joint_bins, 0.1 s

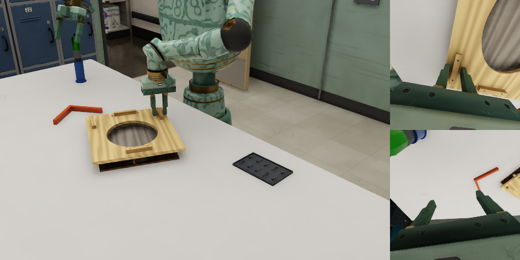R joints 41 75 -45 124 88 -80 49, 436 -326 993, 38 15 -91, -34 94 1, 96. L joints 61 40 -95 111 82 -91 -11, 354 162 819, 0 1 -100, 92 -40 0, 26. Torso joints 380. Base. Camera 1091 1198 1402, -58 -67 -46, -76 66 0

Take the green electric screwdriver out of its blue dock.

128 129 128 128 128 129 127 230 128 128 128 128 128 128 128 60 128 128 128 128
